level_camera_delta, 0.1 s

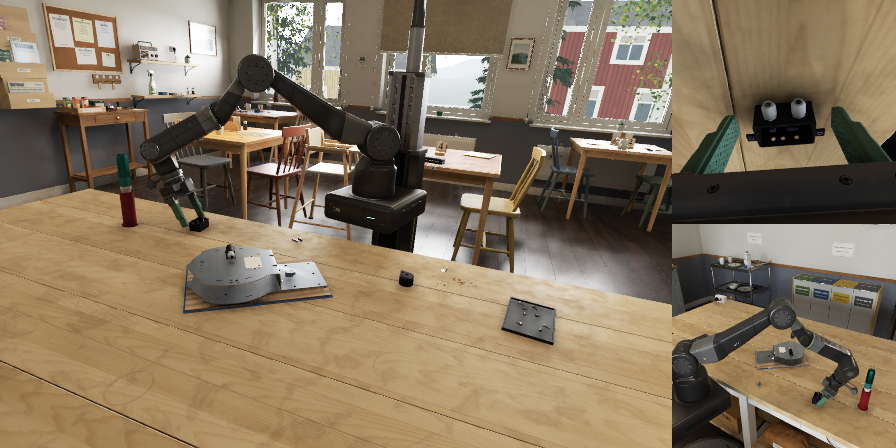R -426 435 1196, 42 90 -9, 21 0 98, 83. Base. Camera 1227, 2 34 94, 100 -5 0

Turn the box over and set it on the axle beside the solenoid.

R504511499
